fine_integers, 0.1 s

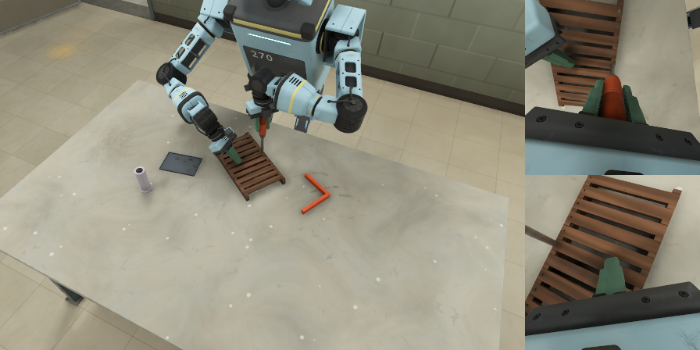R 453 8 41, 1 62 -79, 100 -1 1, 0. L 358 70 164, 0 0 -100, -76 65 0, 30. Base. Camera 1301 524 1118, -58 -28 -76, -43 90 0
45256,801,4053,-18451,-18386,-6405,0,35826,7025,16406,-13094,28527,-35,2950,0,0,0

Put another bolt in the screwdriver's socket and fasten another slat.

45170,761,3560,-18498,-18401,-6282,0,35828,7027,16010,-13101,28535,-36,19,-1,0,0
